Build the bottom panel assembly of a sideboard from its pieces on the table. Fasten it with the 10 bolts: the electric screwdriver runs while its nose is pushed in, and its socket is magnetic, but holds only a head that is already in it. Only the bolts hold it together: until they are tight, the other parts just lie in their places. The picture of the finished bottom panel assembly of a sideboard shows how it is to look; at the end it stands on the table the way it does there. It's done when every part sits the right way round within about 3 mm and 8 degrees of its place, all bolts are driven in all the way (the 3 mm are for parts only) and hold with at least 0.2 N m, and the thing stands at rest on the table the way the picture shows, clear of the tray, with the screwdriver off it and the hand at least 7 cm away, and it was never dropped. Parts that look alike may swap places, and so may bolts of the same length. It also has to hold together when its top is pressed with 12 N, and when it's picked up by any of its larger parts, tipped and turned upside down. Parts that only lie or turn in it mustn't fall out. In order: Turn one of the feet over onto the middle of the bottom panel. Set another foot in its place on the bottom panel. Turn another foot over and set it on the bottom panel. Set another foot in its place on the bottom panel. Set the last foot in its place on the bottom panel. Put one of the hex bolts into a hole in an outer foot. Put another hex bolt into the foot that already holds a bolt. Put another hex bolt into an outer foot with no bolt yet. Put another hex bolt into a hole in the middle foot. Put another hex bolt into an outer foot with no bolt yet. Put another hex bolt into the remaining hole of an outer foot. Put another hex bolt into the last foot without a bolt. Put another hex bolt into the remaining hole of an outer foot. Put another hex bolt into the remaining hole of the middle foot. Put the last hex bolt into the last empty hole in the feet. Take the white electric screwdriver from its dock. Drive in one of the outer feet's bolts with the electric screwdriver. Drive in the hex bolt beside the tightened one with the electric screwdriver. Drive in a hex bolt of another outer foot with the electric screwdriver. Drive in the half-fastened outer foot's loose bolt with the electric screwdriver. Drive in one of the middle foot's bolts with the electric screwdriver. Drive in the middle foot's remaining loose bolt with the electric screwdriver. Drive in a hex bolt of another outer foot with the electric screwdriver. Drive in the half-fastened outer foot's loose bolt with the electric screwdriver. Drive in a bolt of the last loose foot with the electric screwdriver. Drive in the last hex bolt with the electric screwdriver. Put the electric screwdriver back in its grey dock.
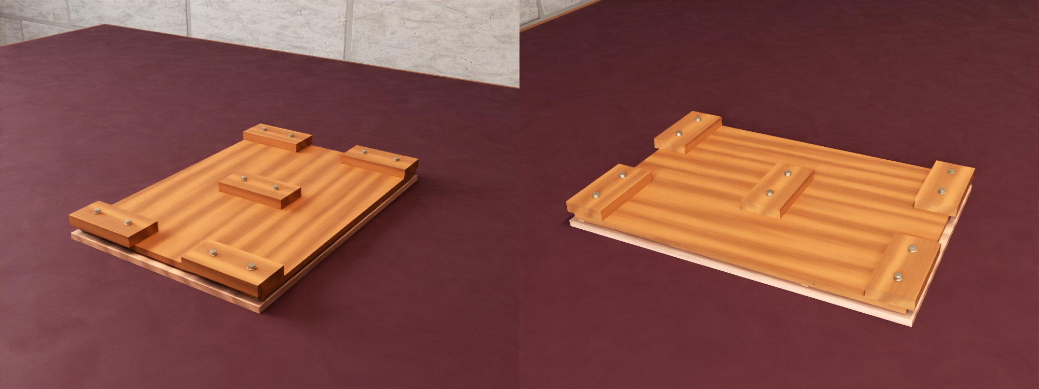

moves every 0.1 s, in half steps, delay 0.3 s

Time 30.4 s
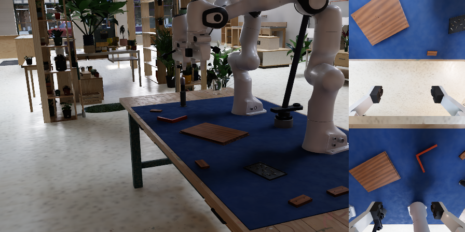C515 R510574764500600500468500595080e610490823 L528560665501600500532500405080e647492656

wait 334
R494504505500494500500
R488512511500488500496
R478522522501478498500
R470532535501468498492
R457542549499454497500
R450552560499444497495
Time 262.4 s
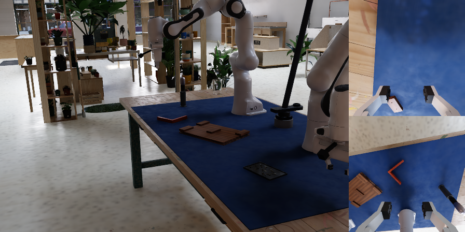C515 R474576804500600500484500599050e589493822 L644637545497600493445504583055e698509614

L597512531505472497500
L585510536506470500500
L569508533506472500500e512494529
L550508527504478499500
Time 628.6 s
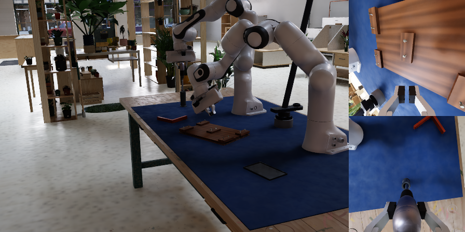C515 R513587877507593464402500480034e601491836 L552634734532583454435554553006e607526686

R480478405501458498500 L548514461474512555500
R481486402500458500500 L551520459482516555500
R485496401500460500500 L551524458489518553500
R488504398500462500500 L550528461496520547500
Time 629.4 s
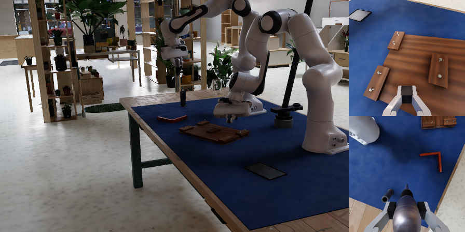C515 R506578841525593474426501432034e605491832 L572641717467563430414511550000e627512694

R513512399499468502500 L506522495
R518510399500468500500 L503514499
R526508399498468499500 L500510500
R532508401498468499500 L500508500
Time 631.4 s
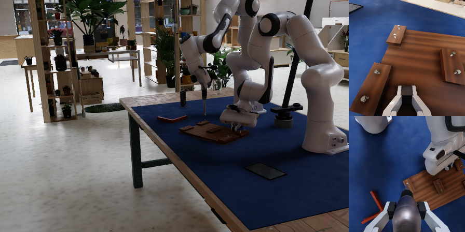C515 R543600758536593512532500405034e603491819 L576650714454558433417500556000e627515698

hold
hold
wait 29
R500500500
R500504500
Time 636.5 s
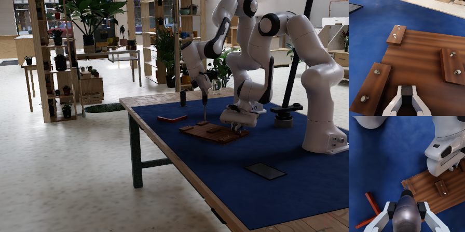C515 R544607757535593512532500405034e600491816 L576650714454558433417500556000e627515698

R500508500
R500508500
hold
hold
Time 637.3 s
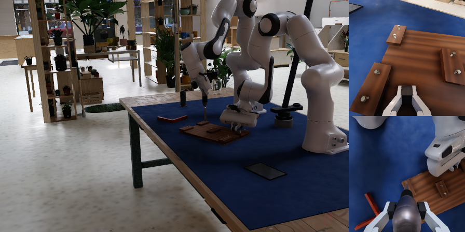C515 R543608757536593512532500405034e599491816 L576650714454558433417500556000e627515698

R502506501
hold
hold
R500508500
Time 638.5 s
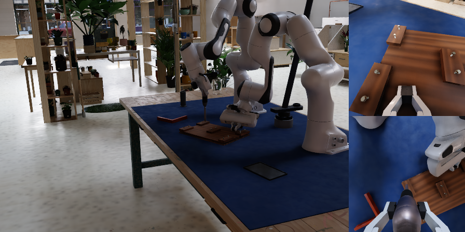C515 R543609757536593513532500405034e598491815 L576650714454558433417500556000e627515698

hold
hold
hold
hold
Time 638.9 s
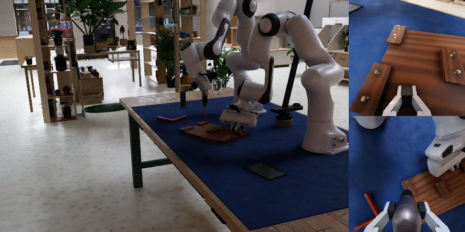C515 R543609757536593512532500405034e598491815 L576650714454558433417500556000e627515698

hold
hold
hold
hold
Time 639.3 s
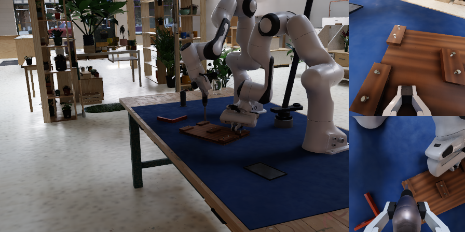C515 R543609757536593512532500405034e598491815 L576650714454558433417500556000e627515698

R502506501
hold
hold
hold
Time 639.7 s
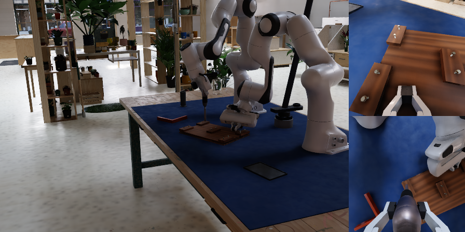C515 R543609757536593512532500405034e598491815 L576650714454558433417500556000e627515698

hold
hold
hold
hold
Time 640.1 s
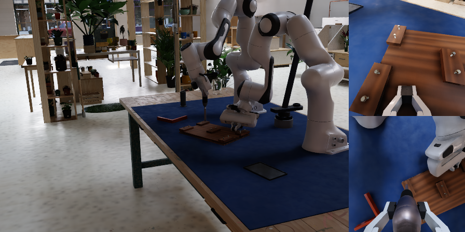C515 R544609757536593512532500405034e599491816 L576650714454558433417500556000e627515698

R500506500
hold
hold
hold
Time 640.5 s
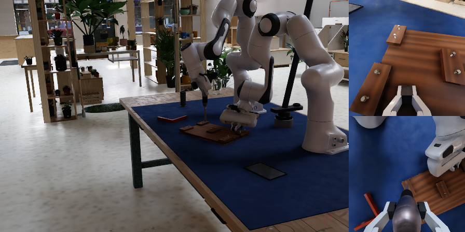C515 R544609757535593512532500405034e599491815 L576650714454558433417500556000e627515698

R500506500
hold
hold
R502506501
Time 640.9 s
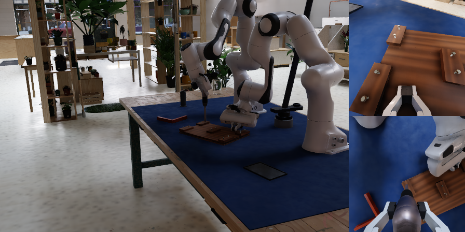C515 R544609757536593512532500405034e598491815 L576650714454558433417500556000e627515698

hold
hold
hold
R500506500
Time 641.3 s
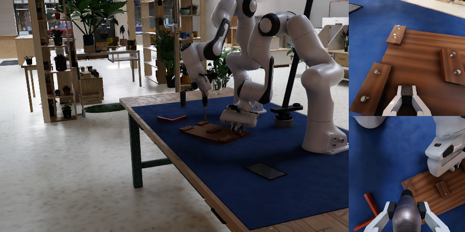C515 R544609757536593512532500405034e598491815 L576650714454558433417500556000e627515698

hold
hold
hold
hold
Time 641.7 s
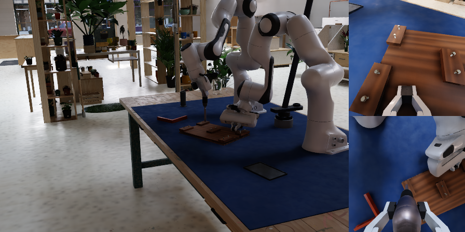C515 R544609758535593512532500405034e598491815 L576650714454558433417500556000e627515698

hold
hold
hold
hold
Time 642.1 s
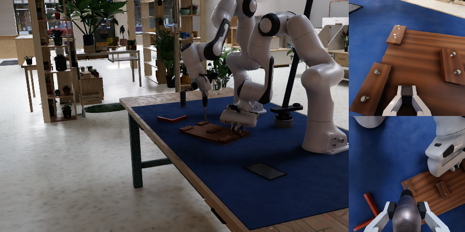C515 R544610758536593512532500405034e598491815 L576650714454558433417500556000e627515698

hold
hold
R500506500
hold
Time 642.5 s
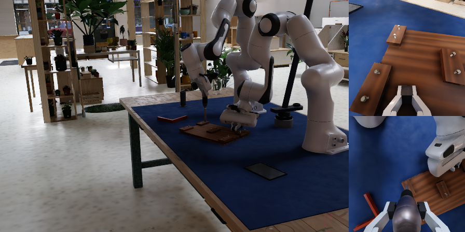C515 R544610758535593512533500406034e598491815 L576650714454558433417500556000e627515698

hold
hold
hold
R500506500
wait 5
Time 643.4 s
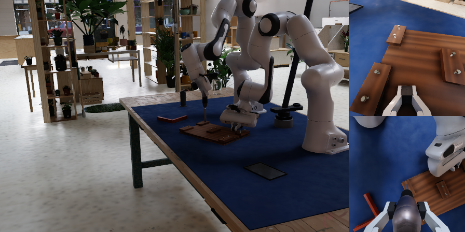C515 R544610758536593512532500405034e598492815 L576650714454558433417500556000e627515698

hold
hold
hold
hold
R502506501
R502508501
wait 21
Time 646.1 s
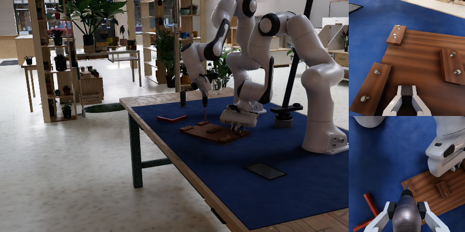C515 R544610758535593512532500405034e598492815 L576650714454558433417500556000e627515698

R500506500
R500504500
R500502500
R502498501
R500494500
R500488500
R498480499
R499472497
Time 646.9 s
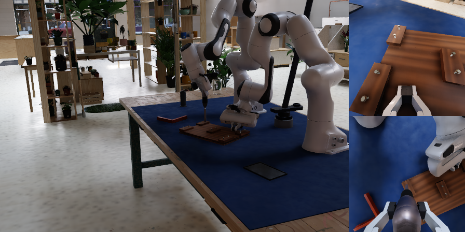C515 R544609758536593512532500405034e598491815 L576650714454558433417500556000e627515698

R492470491
R484472484
R478476478
R474482477
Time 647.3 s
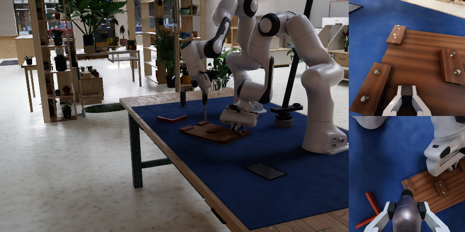C515 R544606757535593512532500405034e600491817 L576650714454558433417500556000e627515698

R476488478
R480496483
R489498488
R495500494
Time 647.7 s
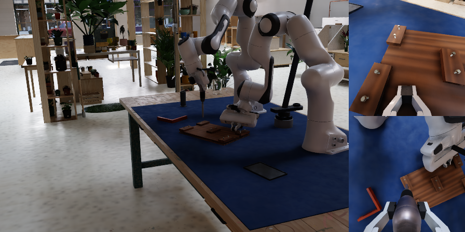C515 R539601753535593512532500405034e598491815 L576650714454558433417500556000e627515698

hold
hold
hold
hold
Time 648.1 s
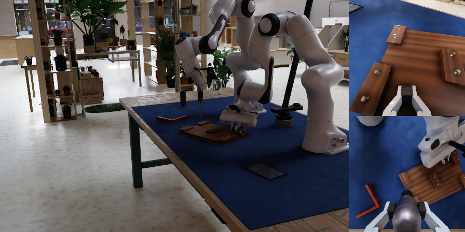C515 R537600751535593512532500405034e596492813 L576650714454558433417500556000e627515698

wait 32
R500502500
R500508500
R500516500
R500520500
R500520500
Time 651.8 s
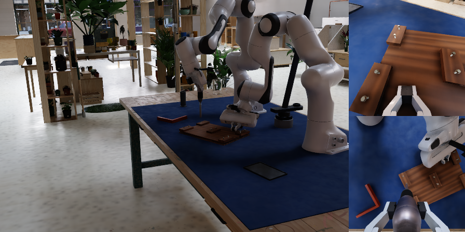C515 R537601751535593512532500405034e596492813 L576650714454558433417500556000e627515698

R500518500
R500512500
R500510500
R500506500
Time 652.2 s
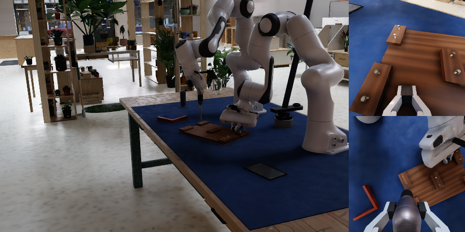C515 R537605751536593512532500405034e594493812 L576650714454558433417500556000e627515698

R500504500
R500506500
R500506500500500500500
R500506500
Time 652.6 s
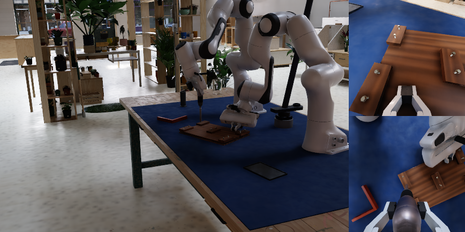C515 R537607751535593512532500405034e593493811 L576650714454558433417500556000e627515698

hold
R501508503
hold
R502508501
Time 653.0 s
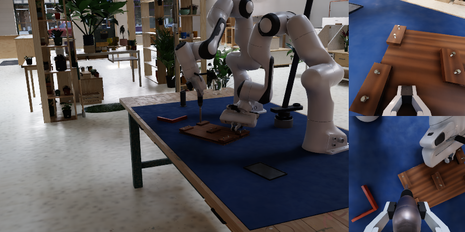C515 R536607751536593512532500405034e593493811 L576650714454558433417500556000e627515698

R503508499
R501510496
hold
R501508503
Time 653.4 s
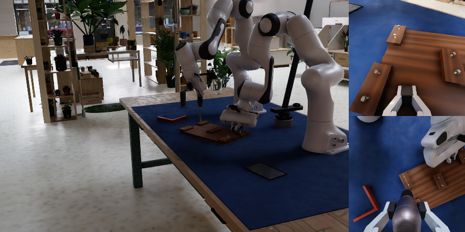C515 R536608751536593513532501405034e592493811 L576650714454558433417500556000e627515698

R502508501
hold
hold
hold
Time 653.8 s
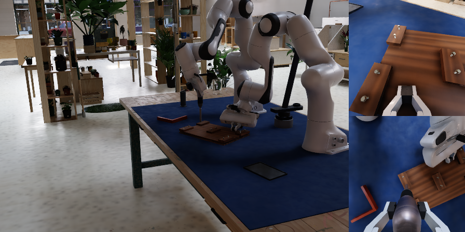C515 R536608751536593512532500405034e592493810 L576650714454558433417500556000e627515698

hold
hold
hold
hold
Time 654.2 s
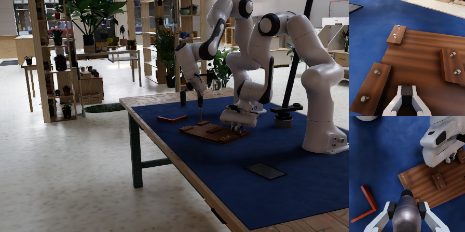C515 R537608751535593512532500405034e592493810 L576650714454558433417500556000e627515698

hold
hold
R502508501
hold
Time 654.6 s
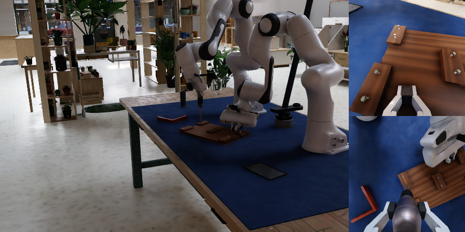C515 R537608751535593512532500405034e592493810 L576650714454558433417500556000e627515698

R499508502
R499506502
hold
hold
